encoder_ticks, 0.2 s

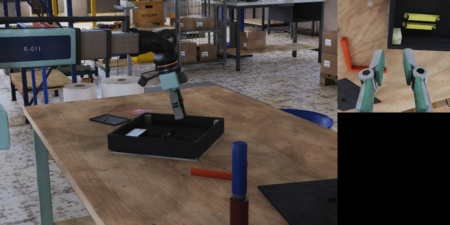R joints -16 86 81 81 -9 -77 53, 692 148 152, 20 -10 -97, 59 81 4, 26. Torso joints 685. Base. Camera 16 -1396 583, 37 90 -25, 92 -39 -2
1866,3029,81,81,1942,1175,2656,26,685,0,0,2048

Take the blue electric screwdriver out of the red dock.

1923,3083,71,71,1975,1119,2537,34,685,0,0,2048
